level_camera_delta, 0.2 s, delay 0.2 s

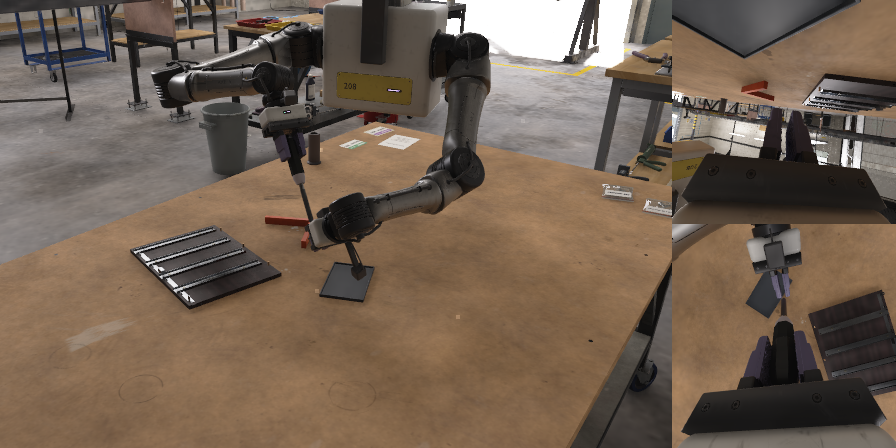R -87 445 1296, 28 82 -49, -87 0 -49, 27. L -25 605 1186, -37 65 66, -87 0 -49, 10. Base. Camera 705, 1 43 90, 100 -2 0

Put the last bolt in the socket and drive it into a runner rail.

R500499500500500500473 L497501504517500509501
